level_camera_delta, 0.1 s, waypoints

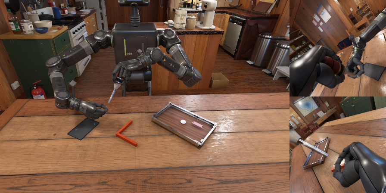R -194 532 707, 78 39 49, 53 0 -85, 0, tips 18 40 106, 19 51 107, 7 45 63, -10 43 56, -22 42 51. L -128 389 741, -46 85 -27, 74 53 42, 28, tips 14 -24 124, 23 -67 126, 6 -67 125, -10 -43 56, -22 -42 51. Base. Camera 658, 0 54 84, 100 0 0

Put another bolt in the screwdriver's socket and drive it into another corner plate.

R501499500500500500500t502515490i503486490m500499501r500500500l501500500 L496505498500500500485t503470489i497518494m500514494r500500500l500500501 B500501500
